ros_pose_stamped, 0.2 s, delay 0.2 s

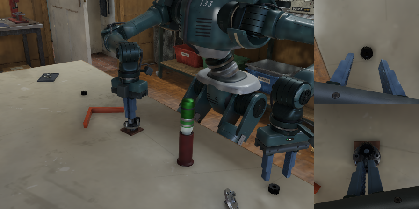R 450 78 61, 0 -1 -100, -40 92 0, 7. L 328 547 53, -1 0 -100, 93 -36 -1, 46. Base. Camera 923 886 499, -54 -75 -40, -81 58 0
right_pose: {position: {x: 0.4496, y: 0.0776, z: 0.0610}, orientation: {x: 0.202, y: -0.979, z: 0.003, w: 0.002}}
right_gripper: {position: 0.0066}
left_pose: {position: {x: 0.3276, y: 0.5469, z: 0.0530}, orientation: {x: -0.825, y: -0.565, z: 0.004, w: 0.002}}
left_gripper: {position: 0.0458}
base: {forward: 0.0000, left: 0.0000, turn_left: 0.000}

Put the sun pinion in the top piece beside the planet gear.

right_pose: {position: {x: 0.4472, y: 0.0768, z: 0.0561}, orientation: {x: 0.206, y: -0.978, z: 0.003, w: 0.002}}
right_gripper: {position: 0.0040}
